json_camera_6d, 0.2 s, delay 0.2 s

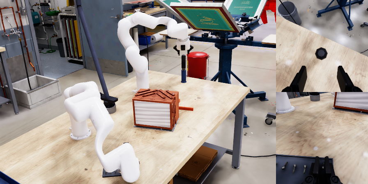R -52 351 1433, -8 9 99, 99 -10 9, 11. L 364 -314 2314, 15 60 79, 98 1 -19, 62. Camera 907, -7 -92 -39
{"right": {"position": [-0.052, 0.351, 1.433], "rotation": [-0.112, -0.990, 0.080, 0.990, -0.104, 0.092], "gripper": 0.011}, "left": {"position": [0.364, -0.314, 2.314], "rotation": [0.126, -0.802, 0.584, 0.981, 0.014, -0.194], "gripper": 0.062}}

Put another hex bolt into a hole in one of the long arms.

{"right": {"position": [-0.051, 0.352, 1.434], "rotation": [-0.112, -0.990, 0.080, 0.990, -0.105, 0.093], "gripper": 0.011}, "left": {"position": [0.364, -0.314, 2.314], "rotation": [0.127, -0.802, 0.584, 0.981, 0.014, -0.193], "gripper": 0.062}}
